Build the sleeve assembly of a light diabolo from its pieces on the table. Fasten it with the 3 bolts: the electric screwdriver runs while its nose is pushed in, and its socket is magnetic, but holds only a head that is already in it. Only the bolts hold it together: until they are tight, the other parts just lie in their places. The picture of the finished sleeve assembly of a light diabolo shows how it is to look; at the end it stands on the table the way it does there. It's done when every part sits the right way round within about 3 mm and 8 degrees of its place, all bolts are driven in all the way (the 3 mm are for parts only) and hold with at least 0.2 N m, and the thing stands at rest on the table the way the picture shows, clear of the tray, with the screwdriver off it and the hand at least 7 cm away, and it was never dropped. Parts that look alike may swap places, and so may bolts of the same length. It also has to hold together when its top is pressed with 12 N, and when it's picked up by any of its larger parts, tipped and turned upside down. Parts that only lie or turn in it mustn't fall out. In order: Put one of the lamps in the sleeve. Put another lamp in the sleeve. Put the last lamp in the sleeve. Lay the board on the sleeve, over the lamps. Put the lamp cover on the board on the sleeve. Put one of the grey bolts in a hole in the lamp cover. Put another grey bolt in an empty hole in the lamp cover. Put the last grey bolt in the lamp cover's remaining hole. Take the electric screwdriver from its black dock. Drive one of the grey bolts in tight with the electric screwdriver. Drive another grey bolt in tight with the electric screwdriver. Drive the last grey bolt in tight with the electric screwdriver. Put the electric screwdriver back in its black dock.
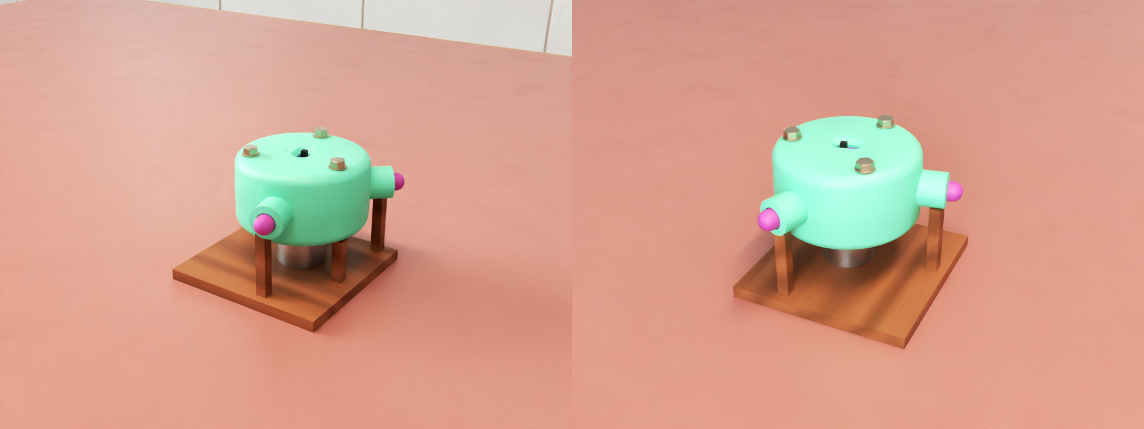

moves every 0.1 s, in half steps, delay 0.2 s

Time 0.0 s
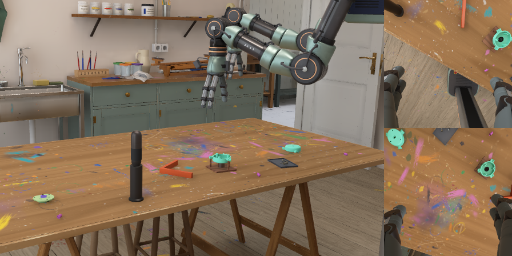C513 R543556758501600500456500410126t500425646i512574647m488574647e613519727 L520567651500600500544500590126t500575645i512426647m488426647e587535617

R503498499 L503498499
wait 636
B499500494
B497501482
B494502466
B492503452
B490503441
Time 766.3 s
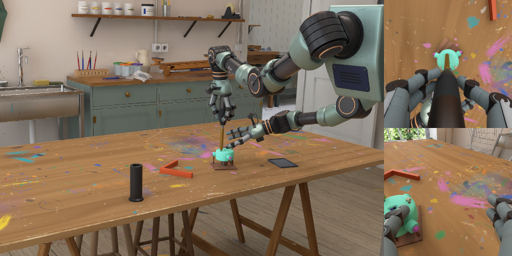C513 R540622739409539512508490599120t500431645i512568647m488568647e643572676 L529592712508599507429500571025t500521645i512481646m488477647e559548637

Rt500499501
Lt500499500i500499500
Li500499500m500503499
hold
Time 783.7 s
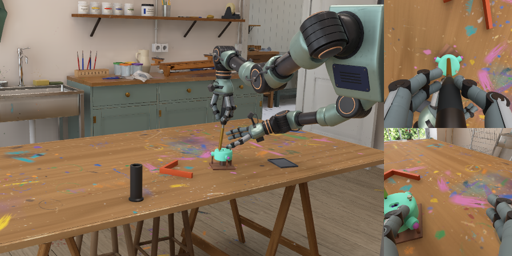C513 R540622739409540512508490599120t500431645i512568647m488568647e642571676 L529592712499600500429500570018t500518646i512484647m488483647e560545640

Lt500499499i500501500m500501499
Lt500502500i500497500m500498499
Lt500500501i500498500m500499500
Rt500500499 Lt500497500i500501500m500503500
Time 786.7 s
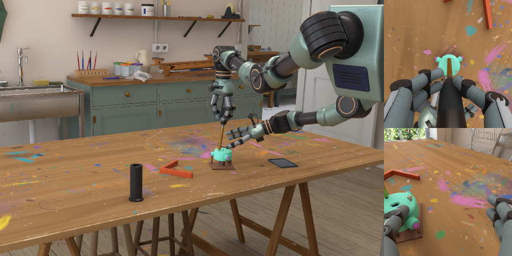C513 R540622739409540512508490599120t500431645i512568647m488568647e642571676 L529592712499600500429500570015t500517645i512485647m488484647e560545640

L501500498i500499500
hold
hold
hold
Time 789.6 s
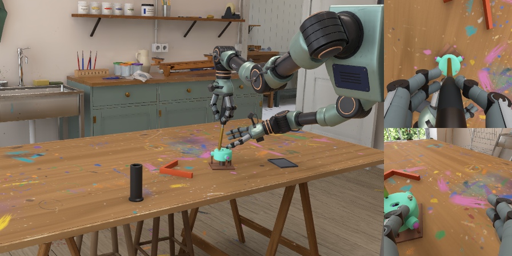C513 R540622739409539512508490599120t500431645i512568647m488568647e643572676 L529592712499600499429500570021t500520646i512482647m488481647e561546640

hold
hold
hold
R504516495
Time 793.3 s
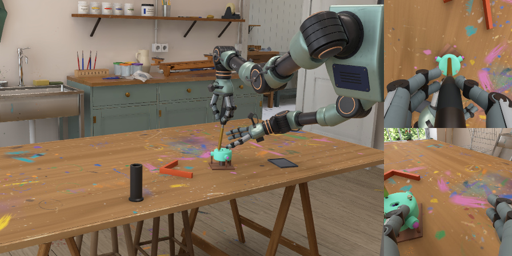C513 R540622739409539512508490599120t500431646i512568647m488568647e642571677 L529592712499600499429500570021t500520645i512482647m488481646e561545640

hold
hold
Rt500500499
hold
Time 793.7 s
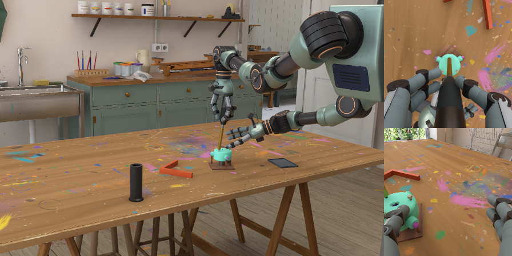C513 R540622739409539512508490599120t500431646i512568647m488568647e642571676 L529592712499600500429500570021t500520646i512482647m488481647e561545640

hold
Lt500499499
Lm500501500
hold
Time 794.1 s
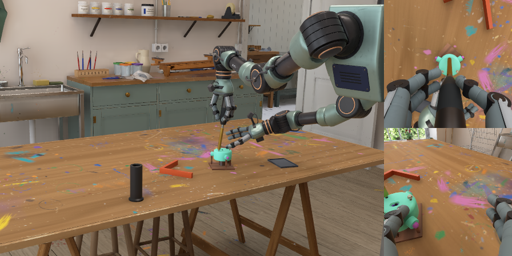C513 R540622739409539512508490599120t500431645i512568647m488568647e642571676 L529592712499600500429500570022t500520646i512482647m488481647e561546640

hold
hold
Rt500500501
hold
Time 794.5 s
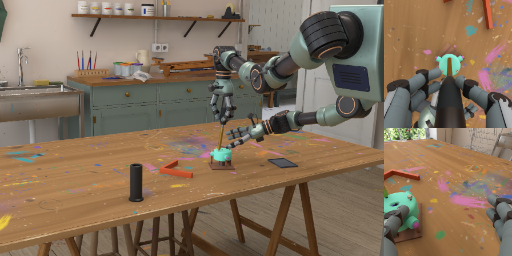C513 R540622739409539512509490599120t500431645i512568647m488568647e642572676 L529592712499600500429500570021t500520645i512482647m488481647e561546640

hold
hold
hold
Rt500501500
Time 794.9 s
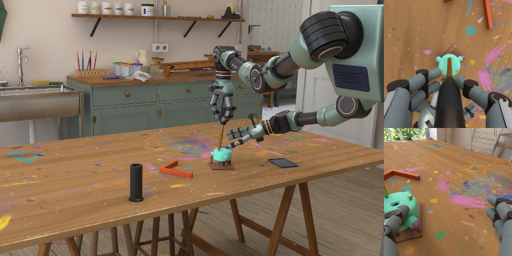C513 R540622739409539512509490599120t500430646i512568647m488568647e643572676 L529592712499600500429500570021t500520645i512482647m488481647e561546640

hold
hold
hold
hold
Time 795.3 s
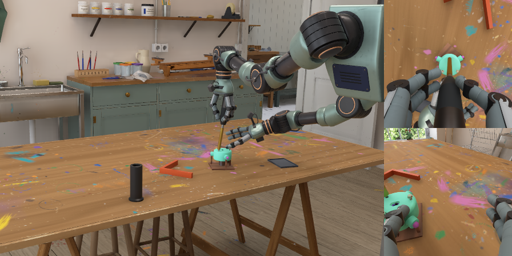C513 R540622739409540512508490599120t500431646i512568647m488568647e642571676 L529592712499600500429500570021t500520645i512482647m488481647e561546640

hold
hold
hold
Lm500501499
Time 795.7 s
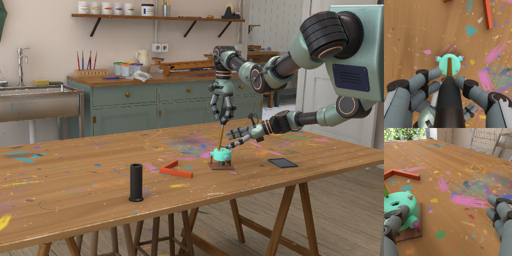C513 R540622739409539512508490599120t500431645i512568647m488568647e643572676 L529592712499600500429500570021t500520645i512482647m488481647e561546640

R505518493
Rt500499500
R506516496 Lm500501500
R506514496
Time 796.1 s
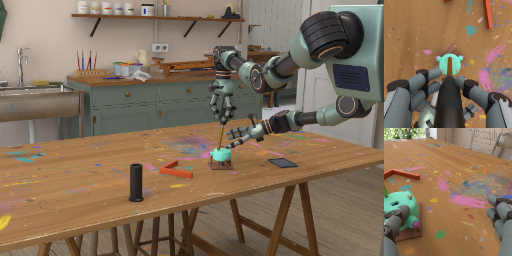C513 R540622739409540512508490599119t500432646i512568647m488568647e642571676 L529592712499600500429500570021t500520645i512482647m488481647e561546640

hold
hold
R504516495
hold
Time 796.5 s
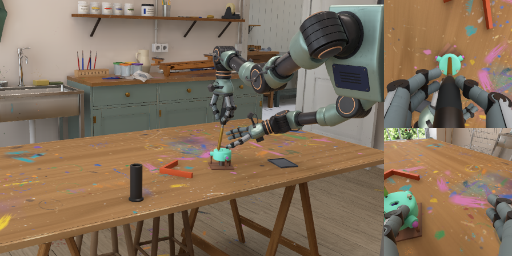C513 R540622739409540512509490599120t500431645i512568647m488568647e642571676 L529592712499600500429500570021t500520645i512482647m488481647e561545640

Lt500500501
hold
hold
hold
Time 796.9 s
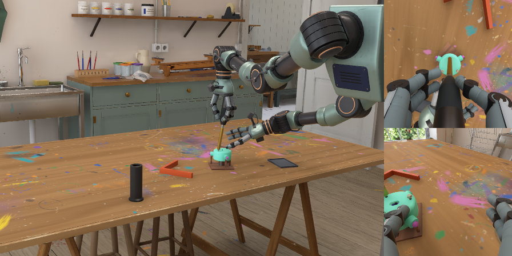C513 R540622739409539512509490599120t500431645i512568647m488568647e642571677 L529592712499600500429500570021t500520645i512482647m488481647e561546640

hold
Lt500500499
hold
hold
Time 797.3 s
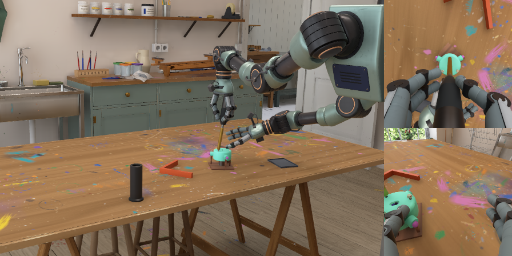C513 R540622739409539512509490599120t500431645i512568647m488568647e642571677 L529592712499600500429500570021t500520646i512482647m488481647e561545640

hold
Lt500499500
hold
Rt500499500
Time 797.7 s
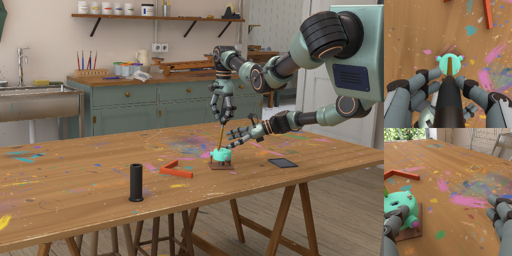C513 R540622739409539512509490599120t500431645i512568647m488568647e642571677 L529592712499600500429500570022t500520645i512482647m488481647e561545640

hold
hold
hold
hold
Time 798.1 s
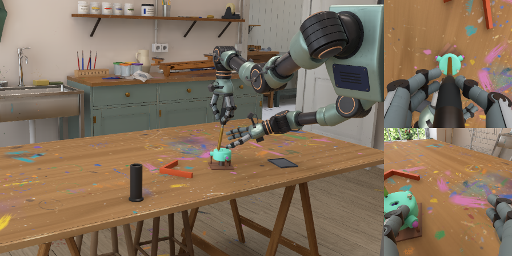C513 R540622739409539512509490599120t500431646i512568647m488568647e642571677 L529592712499600500429500570021t500520645i512482647m488481647e561545640

hold
hold
hold
hold
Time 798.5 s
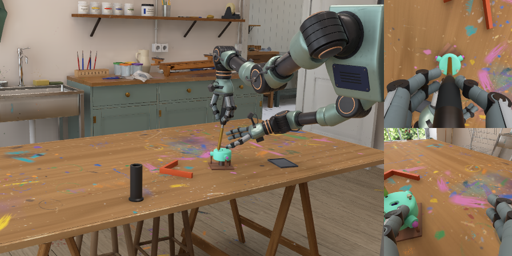C513 R540622739409539512509490599120t500431646i512568647m488568647e642571677 L529592712499600500429500570021t500520645i512482647m488481647e561545640

hold
hold
hold
hold
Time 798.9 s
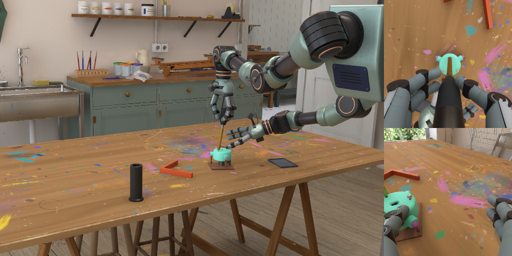C513 R540622739409539512509490599120t500431646i512568647m488568647e642571677 L529592712499600500429500570021t500520645i512482647m488481647e561545640

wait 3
Rt500500499
Rt500500499
Rt500501500
Rt500500501
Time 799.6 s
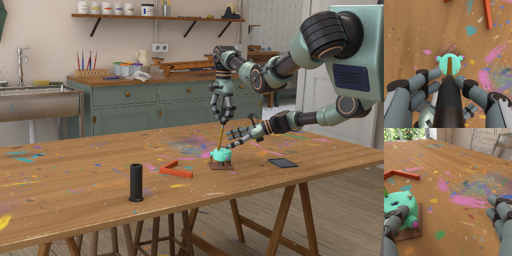C513 R540622739409539512509490599120t500431645i512568647m488568647e642571677 L529592712499600500429500570021t500520645i512482647m488481647e561545640

hold
hold
hold
R505516493
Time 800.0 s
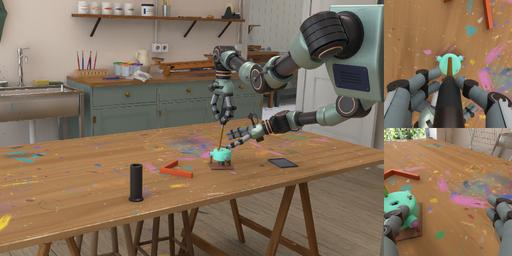C513 R540622739409540512508490599120t500431646i512568647m488568647e642571677 L529592712499600500429500570021t500520646i512482647m488481647e561546640

hold
hold
hold
hold
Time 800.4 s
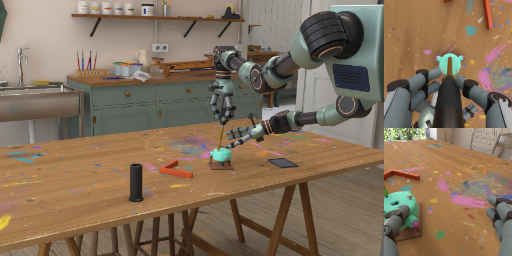C513 R540622739409539512509490599120t500431646i512568647m488568647e642571677 L529592712499600500429500570022t500520646i512482647m488481647e561545640

hold
hold
Lm500502499
hold
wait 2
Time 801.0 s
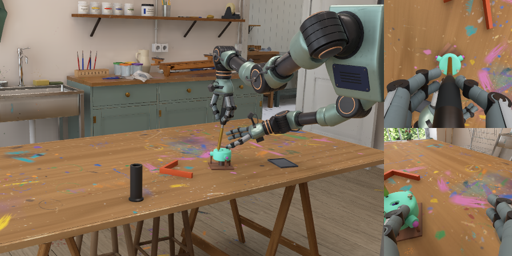C513 R540622739409539512509490599120t500431646i512568647m488568647e642571676 L529592712499600500429500570021t500520646i512482647m488481647e561545640

Rt500499499
Lm500501500
hold
hold
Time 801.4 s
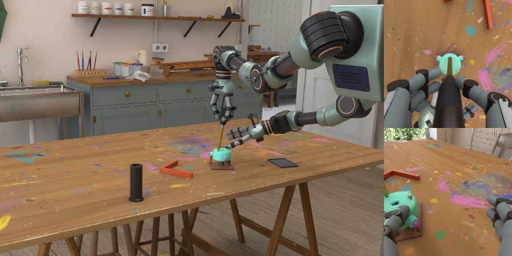C513 R540622739409539512509490599120t500431645i512568647m488568647e642571677 L529592712499600500429500570021t500520646i512482647m488481646e561546640

Rt500499500
hold
Lt500500499i500499500m500500499
R504514495t500500501 Lt500502500i500497500m500499500
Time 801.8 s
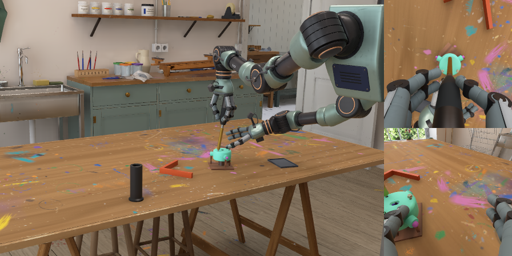C513 R540622739409540512509490599120t500431645i512568647m488568647e642571676 L529592712499600500429500570022t500520646i512482647m488481647e561545640

R503512497 Lt500501500i500499500m500499500
R503508497 Lt500505500i500495500m500496500
R503506497t500501500 Lt500501500i500499500m500499500
R504504495 Lt500506500i500493500m500494500
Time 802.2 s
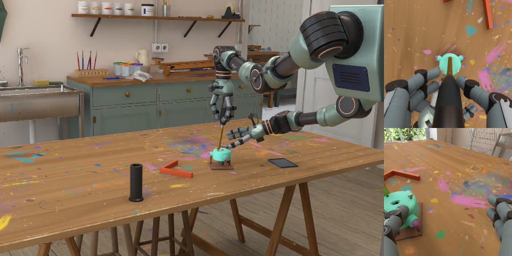C513 R540622739409539512508490599121t500430645i512568647m488568647e643572676 L529592712499600500429500570025t500522646i512480647m488479647e561545640

R504502495 Lt500502500i500498500m500499500
R503498497 Lt500507500i500493500m500493500
R501496498 Lt500502500i500498500m500498500
R501494496 Lt500505500i500494500m500494500
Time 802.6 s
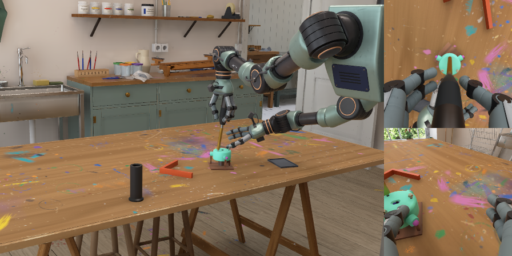C513 R540622739409540512508489599120t500431645i512568647m488568647e643573675 L529592712500600500429500570034t500526646i512475647m488476647e561546640

R501492496 Li500496500
hold
R501494498
hold
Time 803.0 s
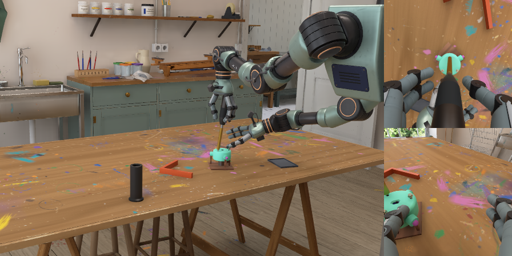C513 R540621739410541513508487599120t500431645i512568647m488568647e643573674 L528592712500600500429500570044t500531646i512470647m488470647e561546640

hold
hold
hold
hold
hold
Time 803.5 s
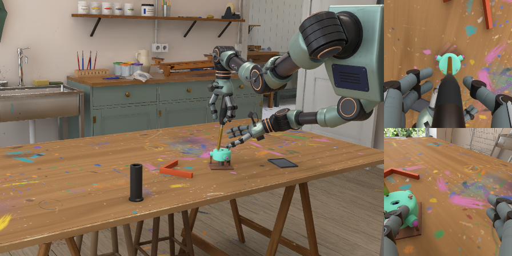C513 R540621739410541513508487599120t500431645i512568647m488568647e643573674 L528592712500600500429500570046t500532646i512469647m488469647e561546640

hold
hold
hold
hold
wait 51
